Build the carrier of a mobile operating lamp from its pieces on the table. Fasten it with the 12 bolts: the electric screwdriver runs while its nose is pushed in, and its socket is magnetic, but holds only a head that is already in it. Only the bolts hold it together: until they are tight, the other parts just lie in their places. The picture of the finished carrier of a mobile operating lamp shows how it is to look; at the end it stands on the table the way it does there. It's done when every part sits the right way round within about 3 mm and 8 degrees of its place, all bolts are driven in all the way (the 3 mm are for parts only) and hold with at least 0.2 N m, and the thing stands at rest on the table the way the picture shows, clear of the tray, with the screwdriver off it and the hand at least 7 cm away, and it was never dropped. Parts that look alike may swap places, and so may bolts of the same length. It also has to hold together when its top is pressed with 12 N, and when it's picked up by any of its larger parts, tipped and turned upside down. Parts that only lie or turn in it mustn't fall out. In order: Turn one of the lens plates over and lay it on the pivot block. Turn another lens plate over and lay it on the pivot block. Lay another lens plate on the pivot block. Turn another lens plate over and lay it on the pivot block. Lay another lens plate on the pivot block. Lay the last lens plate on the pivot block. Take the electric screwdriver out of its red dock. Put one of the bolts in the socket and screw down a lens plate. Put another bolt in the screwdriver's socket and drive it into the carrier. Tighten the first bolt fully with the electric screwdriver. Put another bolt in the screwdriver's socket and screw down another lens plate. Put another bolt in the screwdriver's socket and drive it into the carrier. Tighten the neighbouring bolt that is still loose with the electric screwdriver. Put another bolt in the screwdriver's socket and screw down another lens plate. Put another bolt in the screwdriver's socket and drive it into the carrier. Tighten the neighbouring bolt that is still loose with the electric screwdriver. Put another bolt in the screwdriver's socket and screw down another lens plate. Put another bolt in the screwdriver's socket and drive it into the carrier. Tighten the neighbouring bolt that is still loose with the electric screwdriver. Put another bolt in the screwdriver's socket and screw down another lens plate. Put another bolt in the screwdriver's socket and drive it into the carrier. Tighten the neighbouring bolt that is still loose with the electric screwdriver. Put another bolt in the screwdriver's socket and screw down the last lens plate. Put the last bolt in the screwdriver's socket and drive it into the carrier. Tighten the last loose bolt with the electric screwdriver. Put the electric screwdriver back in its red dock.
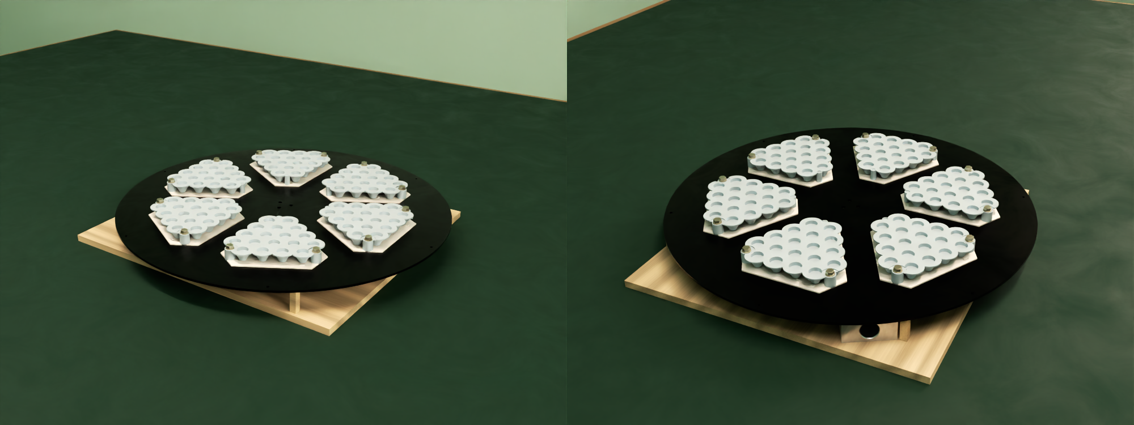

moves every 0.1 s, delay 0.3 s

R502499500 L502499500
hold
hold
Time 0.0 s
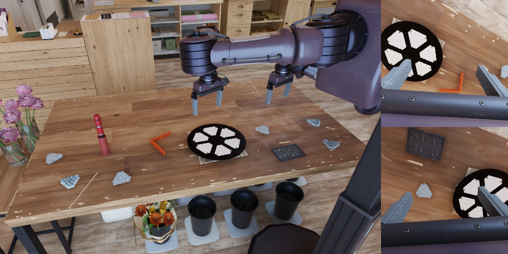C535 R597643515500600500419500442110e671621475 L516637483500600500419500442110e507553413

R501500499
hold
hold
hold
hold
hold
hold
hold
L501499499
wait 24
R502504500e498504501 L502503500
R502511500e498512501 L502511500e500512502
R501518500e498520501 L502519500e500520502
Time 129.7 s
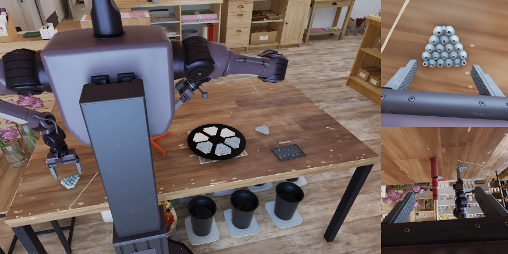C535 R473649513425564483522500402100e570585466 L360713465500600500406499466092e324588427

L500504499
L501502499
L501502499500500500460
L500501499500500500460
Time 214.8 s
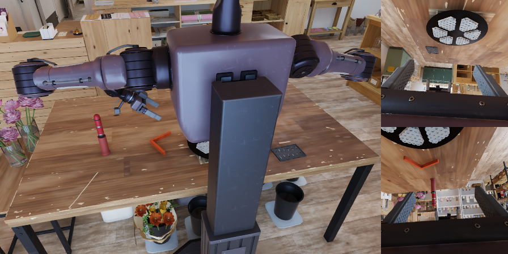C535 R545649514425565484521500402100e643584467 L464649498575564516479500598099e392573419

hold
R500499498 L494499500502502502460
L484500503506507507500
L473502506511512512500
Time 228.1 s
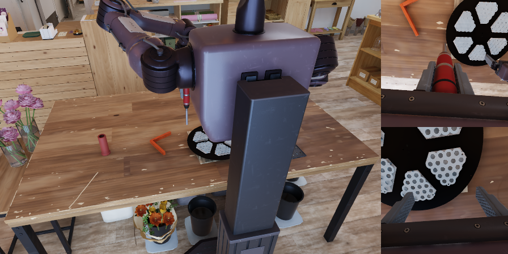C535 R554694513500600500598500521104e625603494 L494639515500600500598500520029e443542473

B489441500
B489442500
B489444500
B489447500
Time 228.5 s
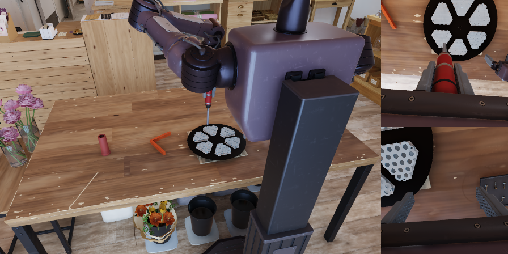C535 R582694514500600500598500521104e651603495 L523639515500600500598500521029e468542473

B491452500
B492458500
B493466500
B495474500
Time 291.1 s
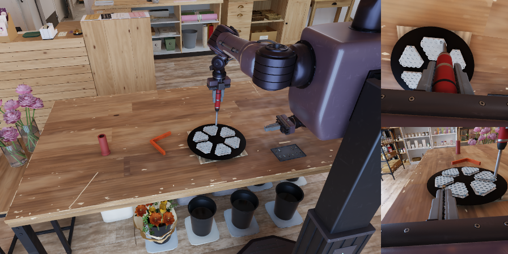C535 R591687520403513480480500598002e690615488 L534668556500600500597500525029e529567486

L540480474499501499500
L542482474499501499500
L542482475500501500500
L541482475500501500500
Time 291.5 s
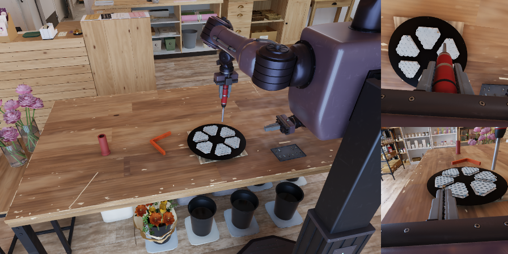C535 R591687520403513480479500598002e690615488 L542659551499600501597500524029e522559483

L540484474499501500500
L540485474e512489504
L541484473500501499500e516484504
L540483474500502500500
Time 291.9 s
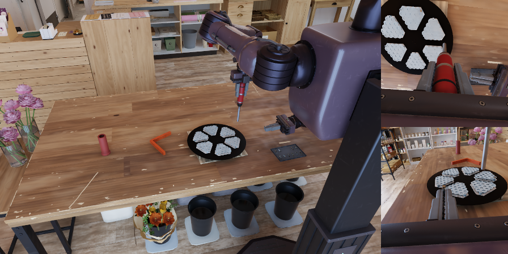C535 R591687520403513480480500598002e690615488 L563650538500600501597500523029e521555482

L539482475e520483504
L532486479
L520495484e512494503
L510500490
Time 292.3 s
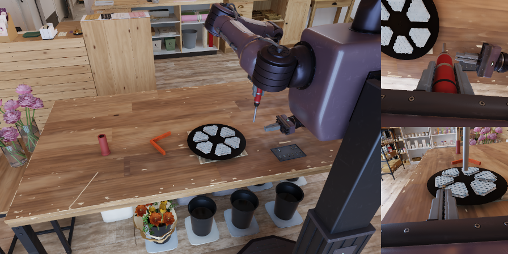C535 R591688520403513480480500598002e691615488 L581644527499600500598500521029e527549483

L503500496500501499500
hold
hold
hold
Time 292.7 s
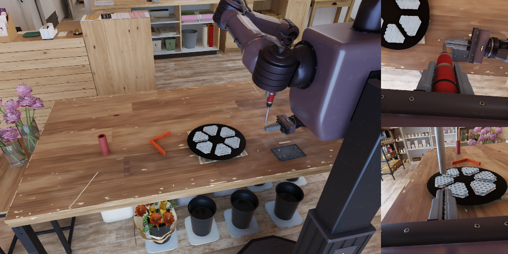C535 R592687520403513480480499598002e690615488 L591641521499600500598501521029e532545484

hold
hold
hold
hold
hold
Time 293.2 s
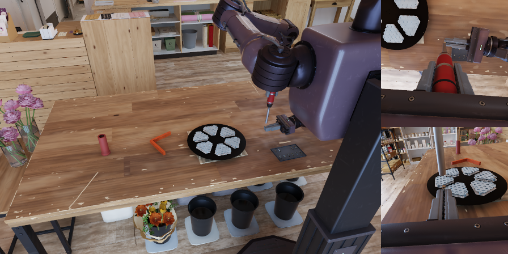C535 R591687520403513480480499598002e690615488 L591641520500600500598500520029e532545484

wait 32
L499499498
L500505498
L501510499
L501509499
L500506498
L500504497
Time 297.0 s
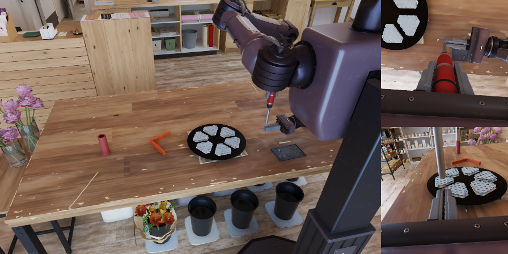C535 R591687520403513480480499598002e690615488 L592643520500600500598500520029e532546485

hold
L499500498
L499501498
L500505498
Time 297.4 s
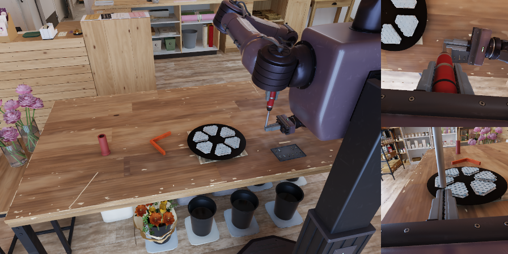C535 R591688520403513480480500598002e690615488 L592646520500600500598500520029e533548485

L500508498
L500507498
hold
L499500498
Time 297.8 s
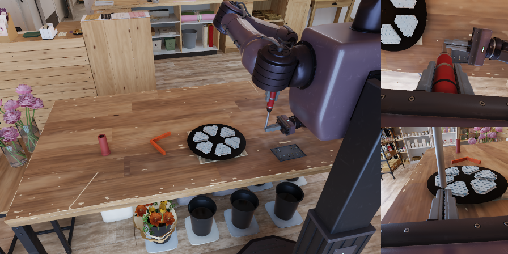C535 R592688520403514480480500598002e690615488 L592647520500600500598500520029e533549485

L498497498
L498498498
L499500498
hold
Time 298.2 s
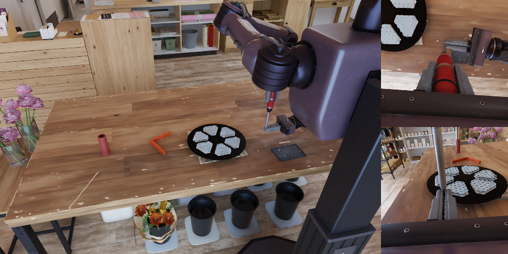C535 R591688520403514480480500598002e690615488 L592647520500600500598500520029e533549486

hold
hold
hold
hold
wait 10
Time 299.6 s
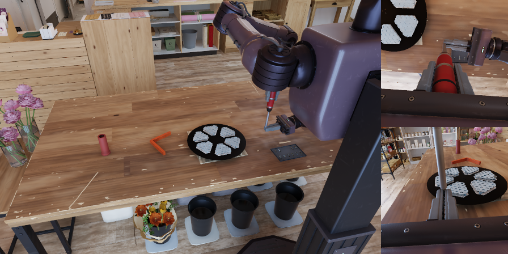C535 R591688520403513480480500598002e690615488 L592647520500600500598500520029e533549486

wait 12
L499503498
L498506498
L498506498
hold
L499500498
L499497499
L499497499
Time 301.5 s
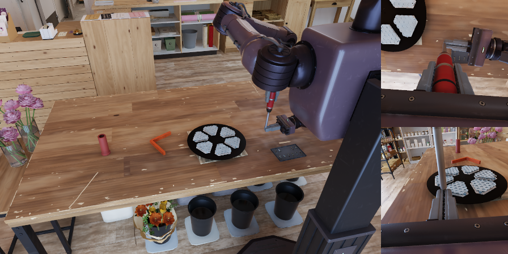C535 R591688520403514480480500598002e690615488 L592648521500600500598500520029e533549486

hold
hold
hold
hold
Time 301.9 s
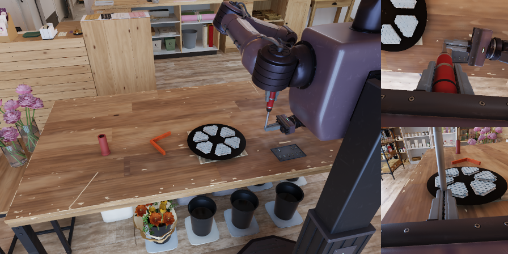C535 R591687520403513480480499598002e690615488 L592647521500600500598500520029e533549486

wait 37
R500499498500500500514
R500499498500500500508
hold
hold
hold
hold
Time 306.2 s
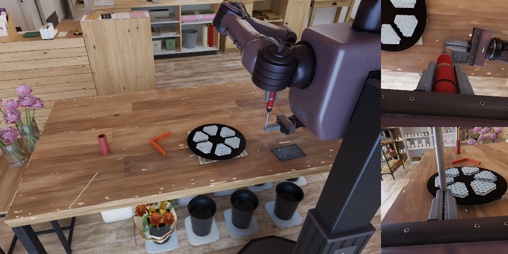C535 R591688520403513480480500598002e690615488 L592647521500600500598500520029e533549485

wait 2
R499499499
hold
R504500500499500499500 L495497498
R514503501498500498500 L485493496
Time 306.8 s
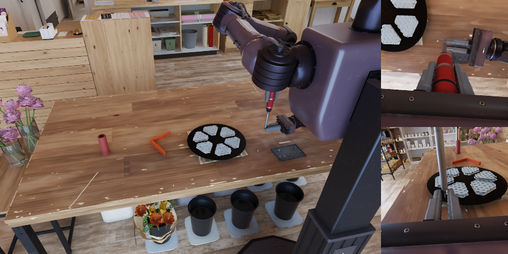C535 R591688520403513480480500598009e691615488 L592647521500600500598500520029e533549486

R520506501496502493500 L473494499
R519508498490503483500 L463498507
R517510496486505477500 L458503514e482498492
R516511496485507474500 L456507519
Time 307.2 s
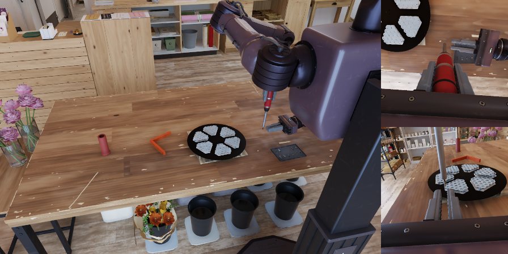C535 R596689521403515480480503598009e691615488 L587646520500600500598500520029e530548484

R517510496485509474500 L455508519
R517509495485511474500 L456509517
R517509494486512474500 L457508517
R517509494488514475500 L457507518
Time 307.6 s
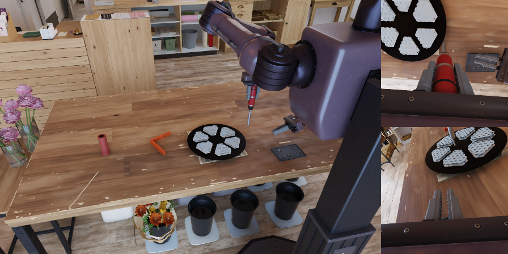C535 R603694520412544482495528596009e700607488 L569649528500600500598500520029e521547480

R517508495490516475500 L456507519
R518508495491517475500 L455508520
R518509496492518475500 L454508520
R518509496493519475500 L453507521e504517505
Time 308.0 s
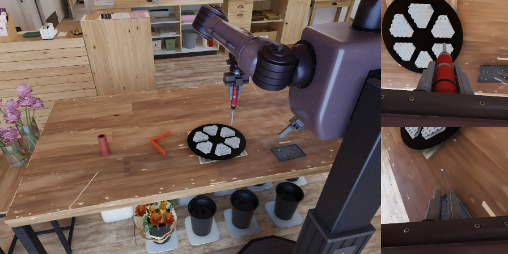C535 R611698518432572487529543586009e706602489 L549653536500600500598500520029e515550478

R518508495495519476500 L456508521e507523507
R519508494497520477500 L460510518
R519507495499521478500 L470511513
R519505495500520479500 L484513507e514522509
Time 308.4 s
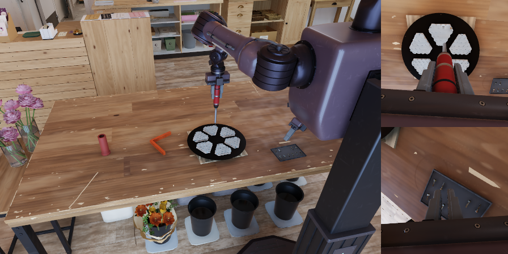C535 R620702517461592493566534567009e705601490 L529657546501600500598500520029e515555478

R516506495501517482500 L495511501
R511508496501511488500 L499505498
R506508496501506493500
R502504497
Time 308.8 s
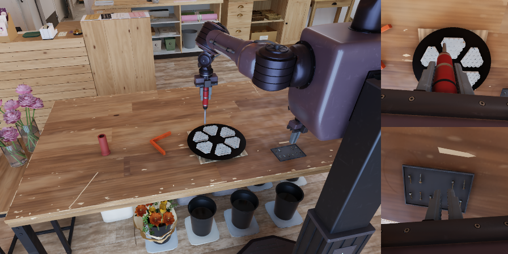C535 R628705515491600499590509542009e699603493 L517663552500600500598500520029e519564481

hold
hold
hold
hold
